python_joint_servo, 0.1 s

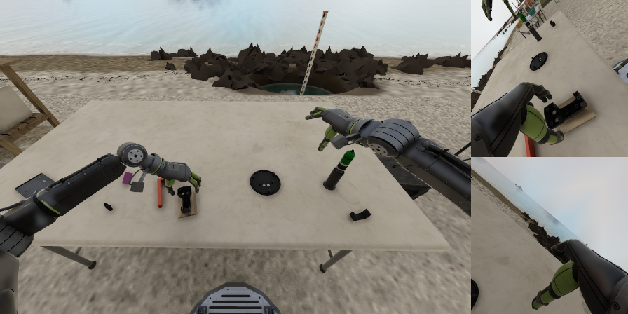R joints 51 67 -44 115 45 -44 38, 562 -271 241, 48 13 -87, 84 22 50, 96, tips 15 -12 123, 21 106 124, 4 106 125, -13 107 122, -28 104 102. L joints 50 53 -57 100 91 -64 -42, 453 189 57, 0 0 -100, -24 97 0, 72, tips 15 -3 125, 24 -90 126, 6 -90 125, -10 -40 66, -21 -39 59. Torso joints 371. Base. Head 0 45. Camera 104 0 582, 71 0 -71, 0 -100 0
right.servo_j([0.882, 1.171, -0.775, 2.011, 0.781, -0.775, 0.661])
right.gripper.move(0.096)
right.move_thumb(0.015, -0.012, 0.123)
right.move_index(0.021, 0.106, 0.124)
right.move_middle(0.004, 0.106, 0.125)
right.move_ring(-0.013, 0.107, 0.122)
right.move_little(-0.028, 0.104, 0.102)
left.servo_j([0.865, 0.931, -0.989, 1.743, 1.591, -1.117, -0.738])
left.gripper.move(0.072)
left.move_thumb(0.015, -0.003, 0.125)
left.move_index(0.024, -0.090, 0.126)
left.move_middle(0.006, -0.090, 0.125)
left.move_ring(-0.010, -0.040, 0.066)
left.move_little(-0.021, -0.039, 0.059)
torso.move(0.371)
base.move(0.000, 0.000, 0.000)
head.move(0.001, 0.786)

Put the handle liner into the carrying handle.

left.servo_j([0.898, 0.942, -0.971, 1.767, 1.608, -1.155, -0.709])
left.move_thumb(0.015, -0.004, 0.125)
left.move_index(0.024, -0.091, 0.125)
left.move_ring(-0.010, -0.041, 0.066)
left.move_little(-0.021, -0.040, 0.059)
